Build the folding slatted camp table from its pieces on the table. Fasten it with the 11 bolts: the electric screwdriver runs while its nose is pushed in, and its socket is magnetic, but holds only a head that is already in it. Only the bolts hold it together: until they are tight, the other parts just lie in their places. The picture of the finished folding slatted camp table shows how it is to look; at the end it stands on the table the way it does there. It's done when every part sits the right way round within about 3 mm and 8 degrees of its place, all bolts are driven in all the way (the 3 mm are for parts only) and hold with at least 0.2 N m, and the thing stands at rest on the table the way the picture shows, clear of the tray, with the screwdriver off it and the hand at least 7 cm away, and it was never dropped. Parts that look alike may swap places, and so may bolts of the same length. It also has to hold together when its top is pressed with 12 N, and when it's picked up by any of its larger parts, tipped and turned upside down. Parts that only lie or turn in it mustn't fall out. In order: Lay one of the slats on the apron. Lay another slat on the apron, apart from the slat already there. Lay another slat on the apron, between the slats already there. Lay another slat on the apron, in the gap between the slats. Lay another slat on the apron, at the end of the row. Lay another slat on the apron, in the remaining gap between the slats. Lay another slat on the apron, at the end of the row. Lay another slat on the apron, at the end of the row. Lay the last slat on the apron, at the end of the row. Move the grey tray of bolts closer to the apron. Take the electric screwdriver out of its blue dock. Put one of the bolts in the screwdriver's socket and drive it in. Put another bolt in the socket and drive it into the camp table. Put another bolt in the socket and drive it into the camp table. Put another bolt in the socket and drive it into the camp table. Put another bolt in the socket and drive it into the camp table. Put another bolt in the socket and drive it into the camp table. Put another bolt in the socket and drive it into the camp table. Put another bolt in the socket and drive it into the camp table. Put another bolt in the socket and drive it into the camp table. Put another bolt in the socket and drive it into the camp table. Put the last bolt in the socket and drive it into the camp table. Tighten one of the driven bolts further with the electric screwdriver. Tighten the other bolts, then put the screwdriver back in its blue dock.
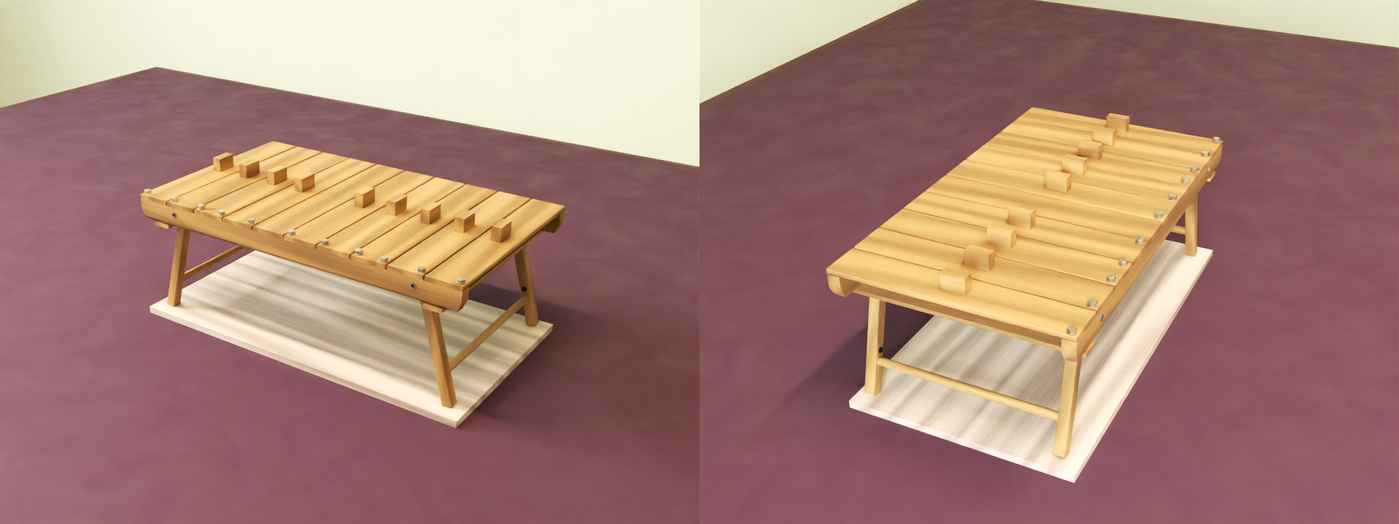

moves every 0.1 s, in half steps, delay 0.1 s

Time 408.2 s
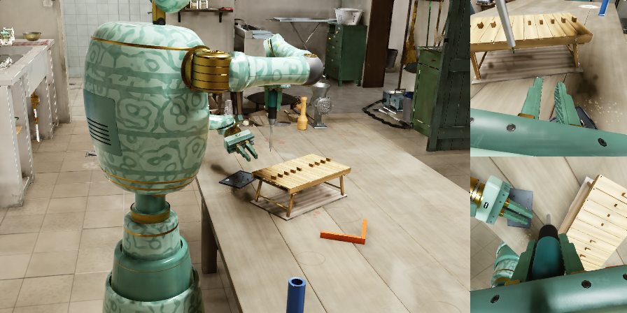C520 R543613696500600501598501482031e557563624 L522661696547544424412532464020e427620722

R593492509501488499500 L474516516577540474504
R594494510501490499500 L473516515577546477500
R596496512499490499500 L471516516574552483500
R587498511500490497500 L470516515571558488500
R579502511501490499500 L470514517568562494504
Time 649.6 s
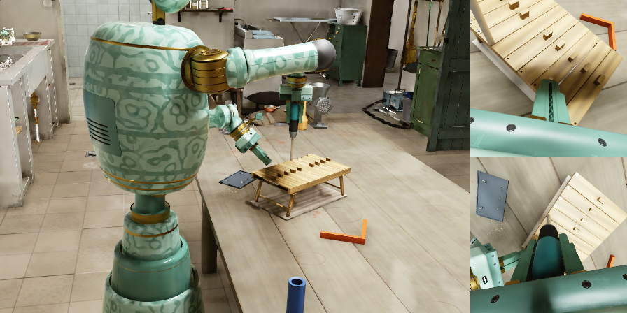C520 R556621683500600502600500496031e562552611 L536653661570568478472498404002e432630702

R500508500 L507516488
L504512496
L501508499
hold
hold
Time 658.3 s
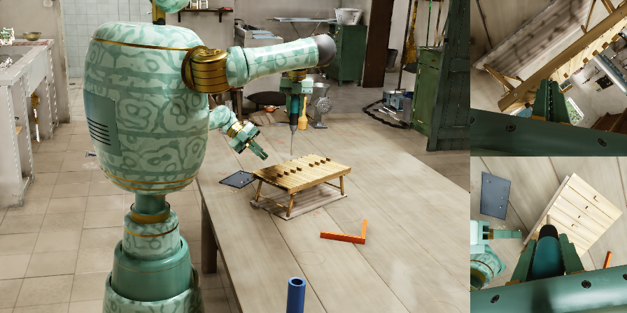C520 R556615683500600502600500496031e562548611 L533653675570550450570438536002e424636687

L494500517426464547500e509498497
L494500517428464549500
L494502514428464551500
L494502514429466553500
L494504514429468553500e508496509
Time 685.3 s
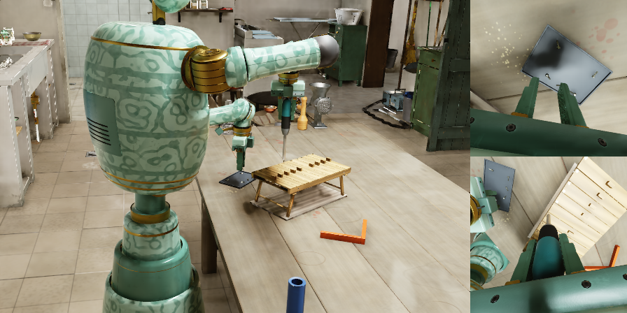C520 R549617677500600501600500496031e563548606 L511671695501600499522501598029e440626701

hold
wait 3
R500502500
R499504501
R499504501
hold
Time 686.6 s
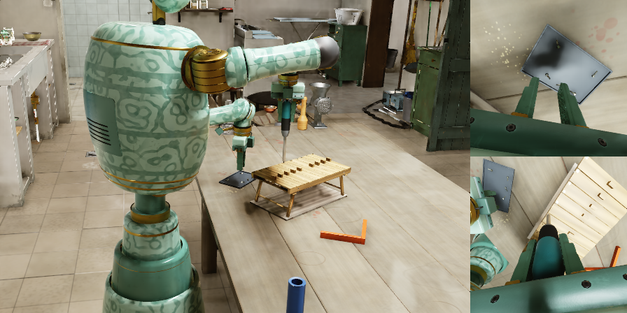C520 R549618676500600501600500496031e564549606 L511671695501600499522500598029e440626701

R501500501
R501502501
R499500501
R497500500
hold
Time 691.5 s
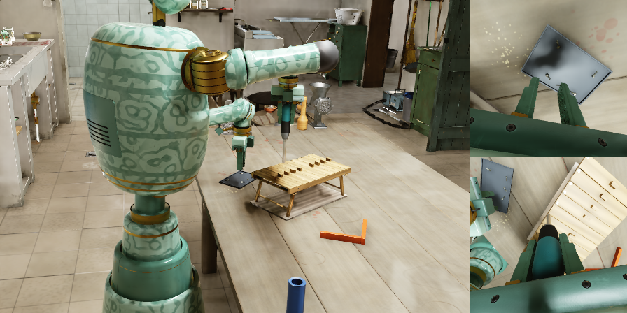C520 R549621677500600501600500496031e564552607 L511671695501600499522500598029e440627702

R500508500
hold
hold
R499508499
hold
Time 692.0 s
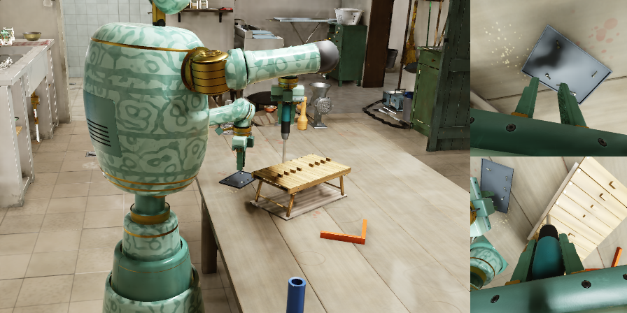C520 R549621677500600501600500496031e564552607 L511671695501600499522500598029e440627702

L500502500500500500495
R500508500 L503514500
L506528500500500500495
L510542499
L508550500501502499500
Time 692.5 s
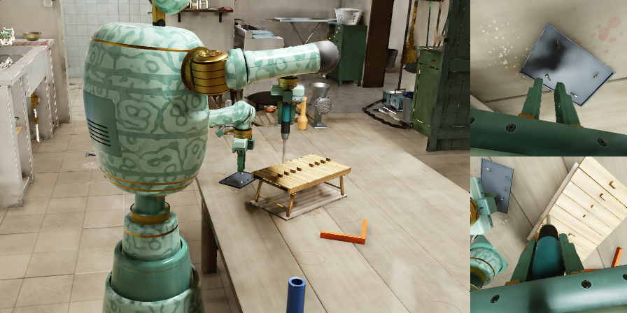C520 R549621677500600501600500496031e564552607 L512674695501600499522500598019e441627701

L506546500
L503538500
R499508499 L500524500
L500514500500500500503
hold
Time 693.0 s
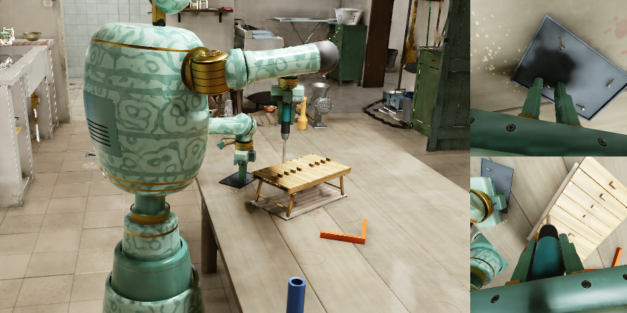C520 R549621677500600501600500496031e564552607 L513685695501600500523500597020e441627701

R500508500 L500500500500500500495
hold
L499500501500500500495
hold
L500500500500500500497
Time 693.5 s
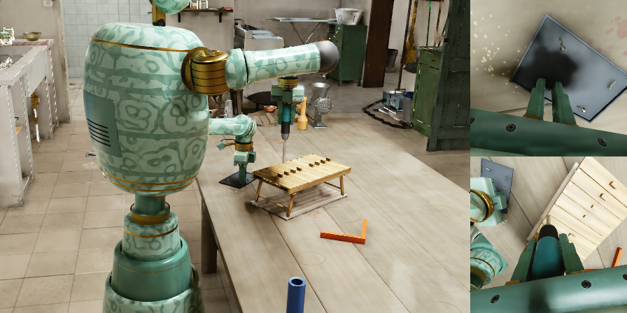C520 R549621677500600501600500496031e564552607 L513685695501600500523500597012e441627701

hold
L500500500500500500497
hold
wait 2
L500498500
L499492501500500500505
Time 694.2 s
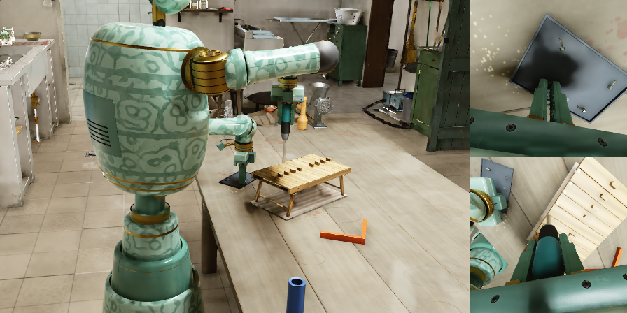C520 R549621677500600501600500496031e564552607 L513685695501600500523500597006e441627701

L496486501
L489486500
L483490502
L484504501
L486514500
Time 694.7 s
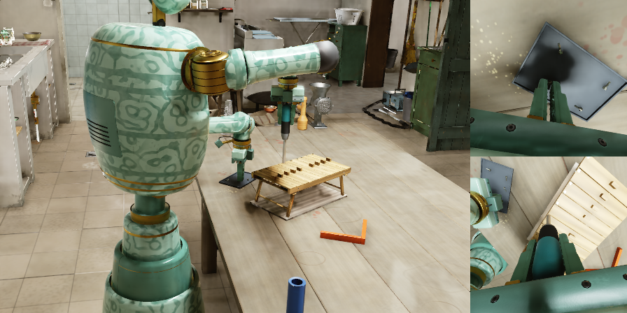C520 R549621677500600501600500496031e564552607 L511683695502600500523499597006e439628701

L490514498
L497508500500500500514
L500504500500500500511
hold
hold
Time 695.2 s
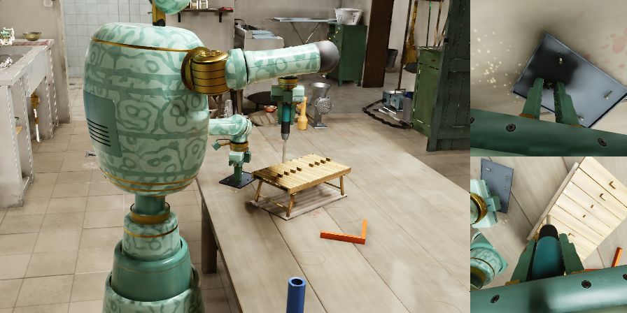C520 R549621677500600501600500496031e564552607 L509685695501600500523500597017e437629701

L500498500
L500488500
L497476500500494500504
L494460497500484500500
L493450496500472500507
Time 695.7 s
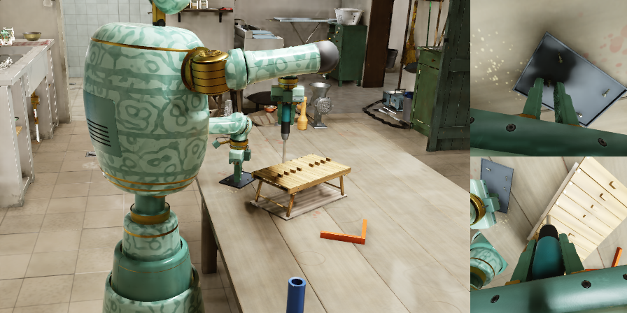C520 R549621677500600501600500496031e564552607 L509683695502600500521500598021e437629701

L492450497500460500500
L492458497499456501500
L493474498499464501500
L497488500501476501500
L500496500501488501500
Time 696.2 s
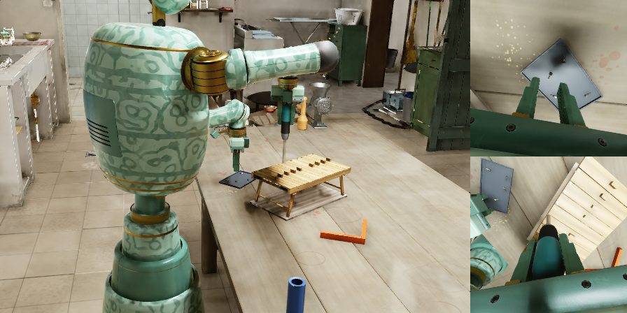C520 R549621677500600501600500496031e564552607 L507672694502600500489500599028e436631697

L500498500500496500506
hold
L500500500500500500496
hold
hold
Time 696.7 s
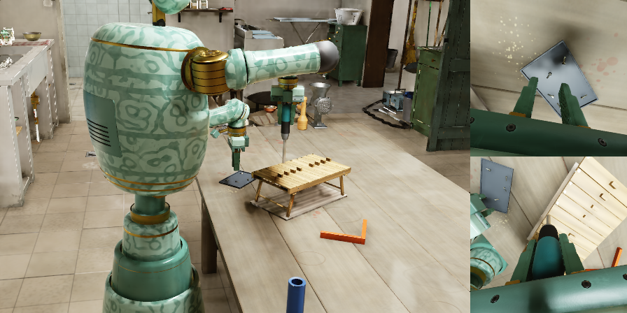C520 R549621677500600501600500496031e564552607 L506671694502600500484500599030e436631696

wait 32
L500500500500500500495
L503504500500506500500
L507512502500516500495
L513526502500528500500
L516540502500536500495
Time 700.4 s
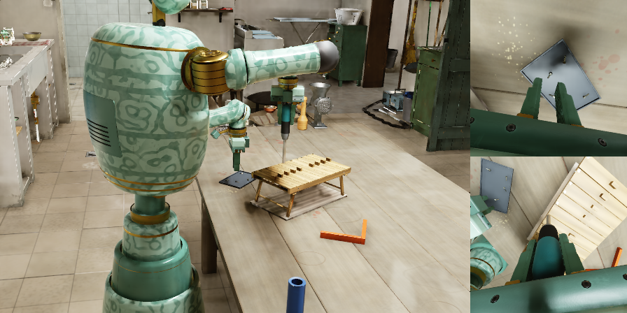C520 R549621677500600501600500496031e564552607 L507672694502600500489500599021e436631697

L514544503500530500500
L511538503500518500495
L507528502500510500500
L504518499
hold
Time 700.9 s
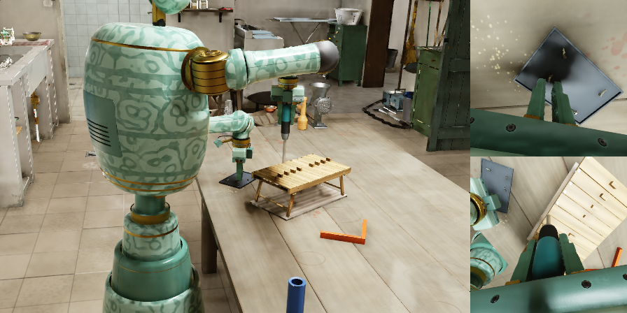C520 R549621677500600501600500496031e564552607 L510682695501600500511500599011e439629700

L500502500
hold
L500500500499500499503
hold
hold
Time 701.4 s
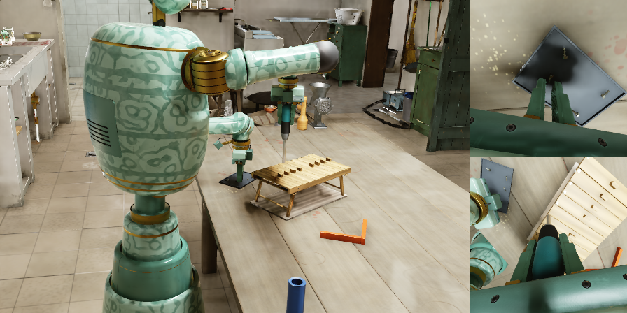C520 R549621677500600501600500496031e564552607 L510683695502600500512500599011e438629700

hold
L500500500501498501503
L500500500501498501503
L500500500500500500496
hold
hold
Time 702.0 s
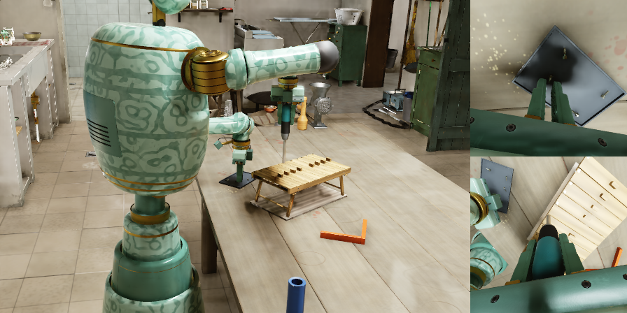C520 R549621677500600501600500496031e564552607 L510684695501600500511500599010e439629700

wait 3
L500500500500500500503
L500500500500500500503
L500500500500500500497
hold
hold
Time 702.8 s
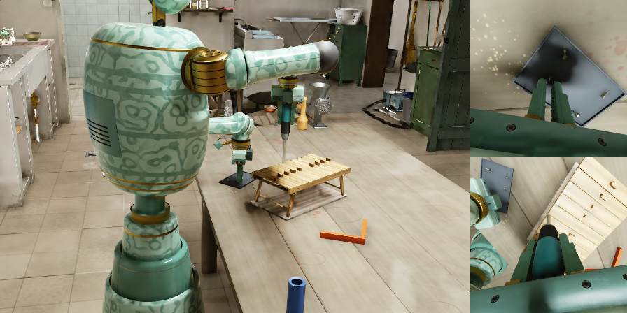C520 R549621677500600501600500496031e564552607 L510684695501600500511500599010e438629700

L501502499
L501506499
L500508500
L499510501500500500503
L497508500500500500503
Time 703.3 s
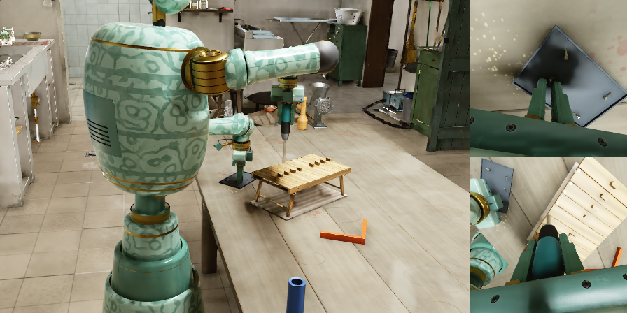C520 R549621677500600501600500496031e564552607 L510685695501600500511500599012e438629700

L499504501500500500496
hold
hold
L500502500
hold
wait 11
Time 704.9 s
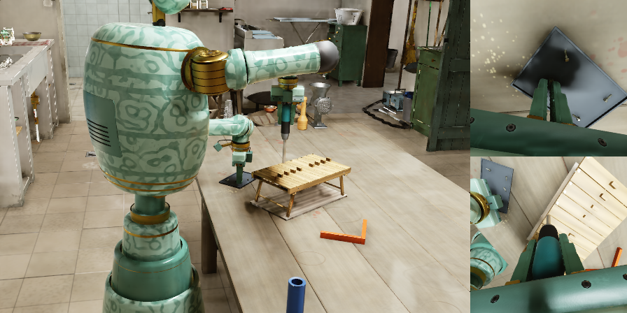C520 R549621677500600501600500496031e564552607 L510686695501600500511500599006e438629700

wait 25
L500502500500500500497
hold
L500500500
L500494500
L501486499500502500500
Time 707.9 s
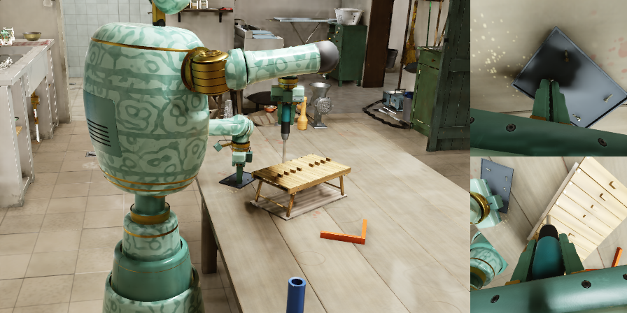C520 R549621677500600501600500496031e564552607 L510685695501600500511500599002e438629700

L503466492500508497500
L506448483500516494500
L510436469500530492500
L517430454502546487500
L523430437506562483500
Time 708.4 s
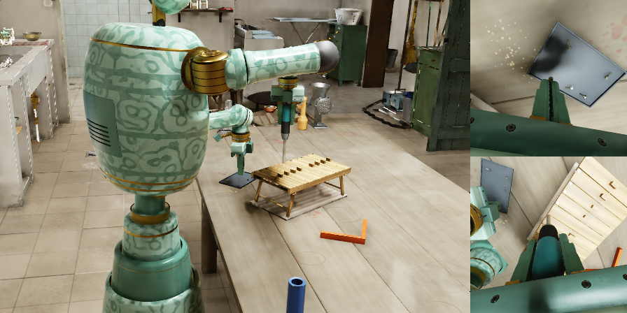C520 R549621677500600501600500496031e564552607 L513671688508600500533497594002e439629700

L526436426506572480500
L528444416511578479500
L530452409514580476500
L531456408518580475500
L530462415521578475500
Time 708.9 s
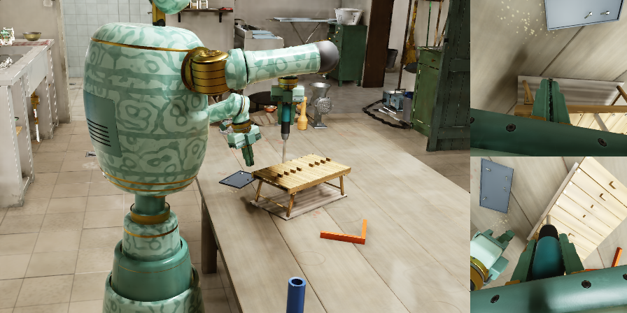C520 R549621677500600501600500496031e564552607 L520658668526597499581479555002e444627699

L528476422521572478500
L528492433520562481500
L521506453515544486500
L514516471509526492500
L506518486503512494500
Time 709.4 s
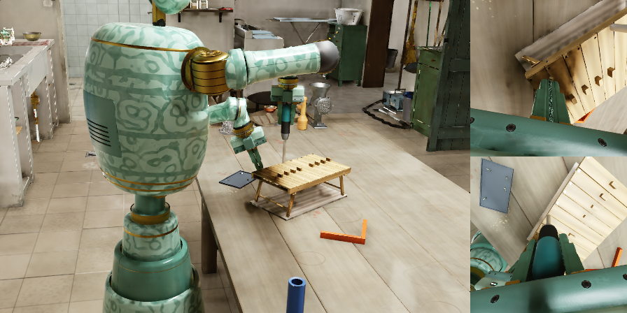C520 R549621677500600501600500496031e564552607 L527654651541591498591459500002e451622697

L501514499
L500508503
L501506501
hold
R501510499
hold
